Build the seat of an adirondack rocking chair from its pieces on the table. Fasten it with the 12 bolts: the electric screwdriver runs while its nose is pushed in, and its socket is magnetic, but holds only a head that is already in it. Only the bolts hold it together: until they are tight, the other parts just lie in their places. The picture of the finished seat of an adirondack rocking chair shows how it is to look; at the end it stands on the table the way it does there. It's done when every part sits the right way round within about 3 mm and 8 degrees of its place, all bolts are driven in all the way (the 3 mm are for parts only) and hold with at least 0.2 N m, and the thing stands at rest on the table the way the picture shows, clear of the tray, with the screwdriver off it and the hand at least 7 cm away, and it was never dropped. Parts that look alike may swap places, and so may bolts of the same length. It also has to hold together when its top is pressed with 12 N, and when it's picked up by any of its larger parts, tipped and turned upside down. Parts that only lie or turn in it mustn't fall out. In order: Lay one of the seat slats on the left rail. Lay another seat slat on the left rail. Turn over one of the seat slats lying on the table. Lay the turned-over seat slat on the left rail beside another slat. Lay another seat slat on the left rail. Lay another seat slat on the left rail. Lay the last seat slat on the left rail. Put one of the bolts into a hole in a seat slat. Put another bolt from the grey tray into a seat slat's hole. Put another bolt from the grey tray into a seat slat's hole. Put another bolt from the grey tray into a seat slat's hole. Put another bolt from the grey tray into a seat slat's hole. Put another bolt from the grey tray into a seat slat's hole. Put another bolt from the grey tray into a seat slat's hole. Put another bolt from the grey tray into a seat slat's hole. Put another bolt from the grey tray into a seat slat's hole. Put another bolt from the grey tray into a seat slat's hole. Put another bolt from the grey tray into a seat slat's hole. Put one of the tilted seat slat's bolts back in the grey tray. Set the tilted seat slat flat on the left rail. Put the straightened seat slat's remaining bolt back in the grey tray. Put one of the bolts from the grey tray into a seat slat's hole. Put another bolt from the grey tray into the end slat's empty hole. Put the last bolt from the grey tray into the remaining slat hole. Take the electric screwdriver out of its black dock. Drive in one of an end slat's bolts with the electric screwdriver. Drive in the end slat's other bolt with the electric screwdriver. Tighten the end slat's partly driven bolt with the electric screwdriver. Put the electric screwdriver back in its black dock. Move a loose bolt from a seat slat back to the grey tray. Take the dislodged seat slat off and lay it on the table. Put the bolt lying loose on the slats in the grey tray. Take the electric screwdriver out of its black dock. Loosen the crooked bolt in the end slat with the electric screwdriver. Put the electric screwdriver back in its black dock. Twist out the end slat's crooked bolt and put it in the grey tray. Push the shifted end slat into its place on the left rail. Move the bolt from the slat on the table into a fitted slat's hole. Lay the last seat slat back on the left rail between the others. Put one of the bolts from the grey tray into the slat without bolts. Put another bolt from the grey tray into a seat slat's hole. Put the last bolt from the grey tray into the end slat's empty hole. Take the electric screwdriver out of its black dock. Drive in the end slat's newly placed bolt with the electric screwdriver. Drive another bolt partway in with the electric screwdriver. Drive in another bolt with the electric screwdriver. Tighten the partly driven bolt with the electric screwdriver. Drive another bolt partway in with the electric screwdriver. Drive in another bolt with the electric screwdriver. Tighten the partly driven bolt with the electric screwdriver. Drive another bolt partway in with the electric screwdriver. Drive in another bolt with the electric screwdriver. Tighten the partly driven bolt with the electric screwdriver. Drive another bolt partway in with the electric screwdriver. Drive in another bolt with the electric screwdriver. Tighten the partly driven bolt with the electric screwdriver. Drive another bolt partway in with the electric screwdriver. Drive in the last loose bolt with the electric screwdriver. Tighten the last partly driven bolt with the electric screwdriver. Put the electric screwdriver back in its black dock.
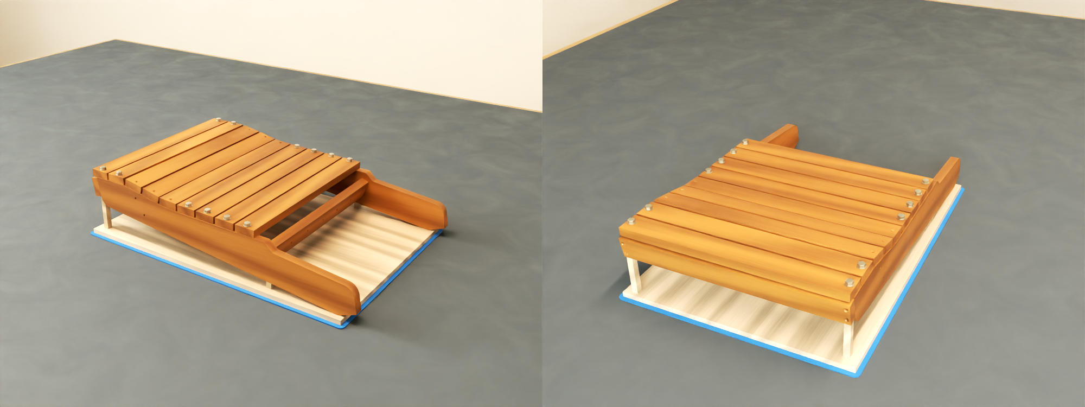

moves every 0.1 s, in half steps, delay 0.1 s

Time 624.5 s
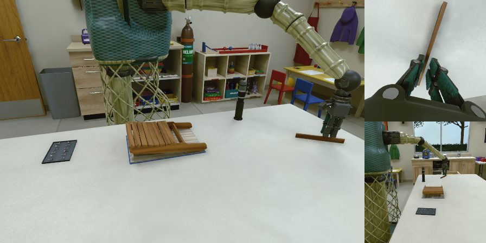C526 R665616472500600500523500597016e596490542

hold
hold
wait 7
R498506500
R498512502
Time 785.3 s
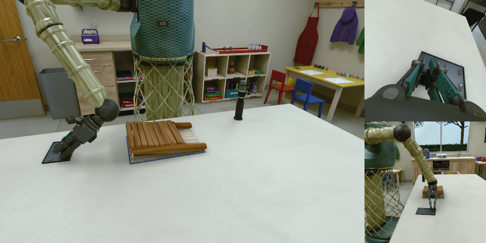C526 R387619432425562475469500595012e369484477

R500498500
R500494500
R500492498502496498500
R498492498505490490500
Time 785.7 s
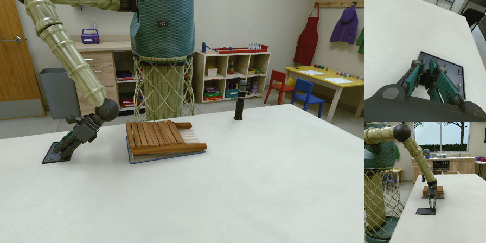C526 R387618432425562475469500595012e369484478

R496492496511482481500
R494494494513480477500
R494496496513480477500
R496496494511480479500
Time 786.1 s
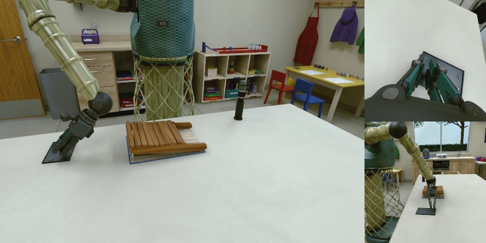C526 R386617431436571472458498591012e361478481

R496494496511480479500e442482532
R496494496513478477500
R494494496513478477500
R496496496511480479500
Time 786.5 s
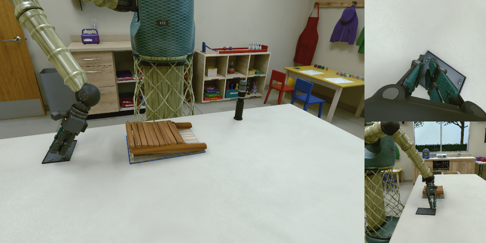C526 R385616430452583470445498583012e349474488

R498494494509484481500
R500496498505490490500
hold
hold
